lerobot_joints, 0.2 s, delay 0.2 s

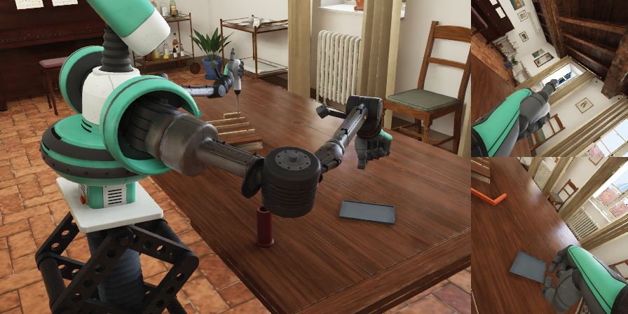R joints 72 65 -61 98 81 -60 0, 568 -278 183, 1 0 -100, 87 49 1, 2, tips 18 35 106, 18 59 108, 7 44 75, -10 40 66, -21 39 60. L joints 69 37 -48 21 73 29 79, 757 582 274, 96 -18 24, -15 -98 -12, 0, tips 69 -94 79, 21 -34 76, 5 -28 65, -11 -26 61, -26 -30 66. Torso joints 235. Base. Camera -230 -1033 706, 44 79 -41, 86 -50 -4
{"right_j1.pos": 72.5, "right_j2.pos": 65.4, "right_j3.pos": -61.3, "right_j4.pos": 97.9, "right_j5.pos": 80.6, "right_j6.pos": -59.7, "right_j7.pos": -0.3, "right_grip.pos": 2, "right_thumb_x.pos": 17.7, "right_thumb_y.pos": 34.7, "right_thumb_z.pos": 106.1, "right_index_x.pos": 18.3, "right_index_y.pos": 59.0, "right_index_z.pos": 107.6, "right_middle_x.pos": 6.6, "right_middle_y.pos": 43.5, "right_middle_z.pos": 74.6, "right_ring_x.pos": -9.9, "right_ring_y.pos": 40.2, "right_ring_z.pos": 66.1, "right_little_x.pos": -21.3, "right_little_y.pos": 39.0, "right_little_z.pos": 59.8, "left_j1.pos": 68.9, "left_j2.pos": 36.7, "left_j3.pos": -47.6, "left_j4.pos": 20.5, "left_j5.pos": 73.0, "left_j6.pos": 29.3, "left_j7.pos": 79.4, "left_grip.pos": 0, "left_thumb_x.pos": 69.3, "left_thumb_y.pos": -93.5, "left_thumb_z.pos": 78.8, "left_index_x.pos": 21.0, "left_index_y.pos": -34.2, "left_index_z.pos": 76.0, "left_middle_x.pos": 5.5, "left_middle_y.pos": -28.4, "left_middle_z.pos": 64.6, "left_ring_x.pos": -10.8, "left_ring_y.pos": -26.5, "left_ring_z.pos": 60.7, "left_little_x.pos": -26.1, "left_little_y.pos": -29.8, "left_little_z.pos": 66.0, "t1.pos": 234.7, "forward.pos": 0.0, "left.pos": 0.0, "turn_left.pos": 0.0}

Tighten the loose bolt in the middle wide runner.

{"right_j1.pos": 72.6, "right_j2.pos": 65.1, "right_j3.pos": -61.4, "right_j4.pos": 97.7, "right_j5.pos": 80.4, "right_j6.pos": -59.9, "right_j7.pos": -0.3, "right_grip.pos": 2, "right_thumb_x.pos": 17.4, "right_thumb_y.pos": 34.1, "right_thumb_z.pos": 106.4, "right_index_x.pos": 18.2, "right_index_y.pos": 59.0, "right_index_z.pos": 107.6, "right_middle_x.pos": 6.6, "right_middle_y.pos": 43.6, "right_middle_z.pos": 74.8, "right_ring_x.pos": -10.7, "right_ring_y.pos": 40.2, "right_ring_z.pos": 66.1, "right_little_x.pos": -20.8, "right_little_y.pos": 38.8, "right_little_z.pos": 59.2, "left_j1.pos": 70.4, "left_j2.pos": 34.9, "left_j3.pos": -50.1, "left_j4.pos": 15.8, "left_j5.pos": 70.6, "left_j6.pos": 30.8, "left_j7.pos": 84.1, "left_grip.pos": 0, "left_thumb_x.pos": 64.4, "left_thumb_y.pos": -95.4, "left_thumb_z.pos": 80.5, "left_index_x.pos": 21.2, "left_index_y.pos": -34.4, "left_index_z.pos": 70.4, "left_middle_x.pos": 5.1, "left_middle_y.pos": -30.9, "left_middle_z.pos": 59.4, "left_ring_x.pos": -11.0, "left_ring_y.pos": -28.1, "left_ring_z.pos": 56.9, "left_little_x.pos": -26.2, "left_little_y.pos": -31.1, "left_little_z.pos": 61.3, "t1.pos": 234.4, "forward.pos": 0.0, "left.pos": -0.1, "turn_left.pos": 0.0}
